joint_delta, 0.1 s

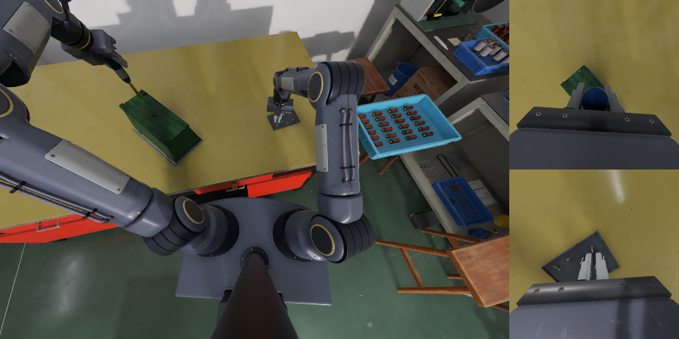R joints -19 65 -15 66 -8 54 22, 594 -81 789, 0 0 -100, 8 100 0, 7. L joints 33 19 15 70 -18 58 -13, 550 486 1089, 47 8 -88, 15 -99 -1, 36. Torso joints 481. Base. Camera 32 5 1470, 39 2 -92, 5 -100 0

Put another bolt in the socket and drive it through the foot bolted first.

R500500500500500500500502 L532556495401521531443465 B500500500
